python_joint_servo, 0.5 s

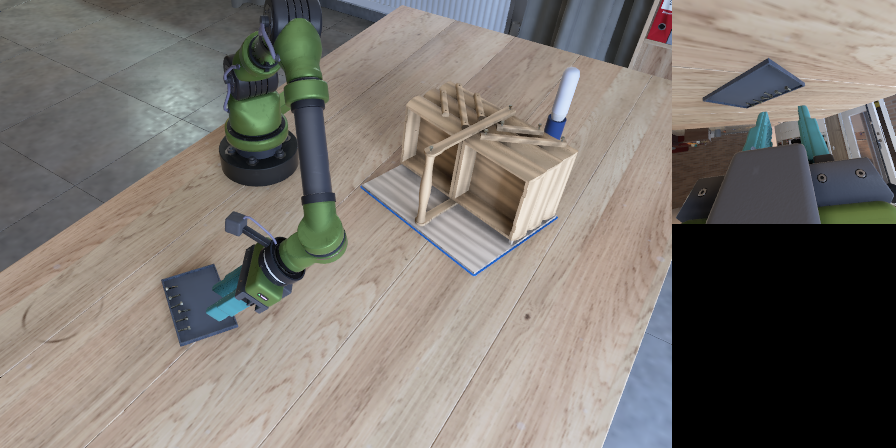R joints 28 45 -13 90 -61 82 -72, 246 -372 835, -62 -39 -68, 53 -85 1, 34. Camera 708 -728 1533, -41 59 -69, 82 57 1
arm.servo_j([0.491, 0.779, -0.220, 1.577, -1.070, 1.424, -1.257])
arm.gripper.move(0.034)

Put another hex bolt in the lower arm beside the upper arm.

arm.servo_j([0.498, 0.759, -0.290, 1.839, -1.282, 1.028, -1.036])
